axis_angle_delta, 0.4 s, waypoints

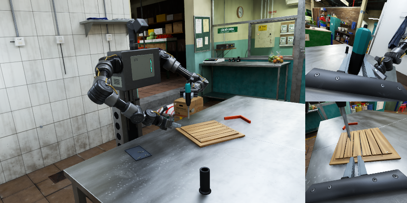R 514 -90 86, 32 85 -43, 94 -32 7, 10. L 536 -12 253, 57 -82 -1, -82 -57 0, 32. Base. Camera 1369 -1083 588, -71 66 -25, 69 72 -7

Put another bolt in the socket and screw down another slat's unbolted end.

right position: 1.6 -12.6 -0.7; rotation: -0.96 0.28 0.08 30.0
left position: 3.9 -2.3 -1.9; rotation: -0.30 -0.95 0.04 0.1; gripper: 0.0
base: 0.0 0.0 0.0
